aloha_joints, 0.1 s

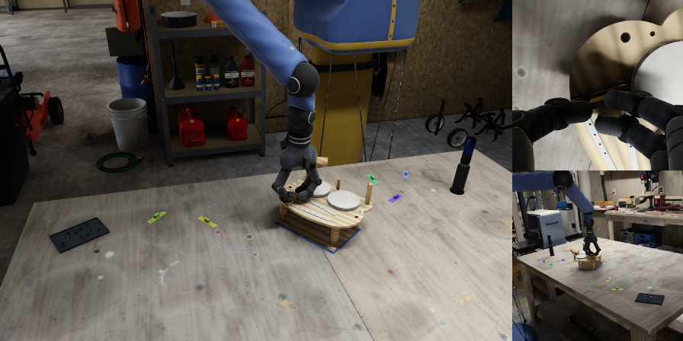R joints 92 57 -123 97 -58 -3 25, 701 -490 107, 0 0 -100, -22 97 0, 7, tips 0 -17 159, 15 16 160, -15 8 159. Torso joints 862. Base. Camera 1686 -843 793, -84 20 -50, 23 97 0
[1.601, 1.002, -2.155, 1.690, -1.015, -0.055, 0.443, 0.04, 0.000, -0.017, 0.159, 0.015, 0.016, 0.160, -0.015, 0.008, 0.159, 0.862, 0.000, 0.000, 0.000]

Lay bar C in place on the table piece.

[1.595, 1.001, -2.155, 1.684, -1.009, -0.054, 0.432, 0.02, 0.000, -0.014, 0.158, 0.015, 0.013, 0.159, -0.015, 0.008, 0.159, 0.862, 0.000, 0.000, 0.000]
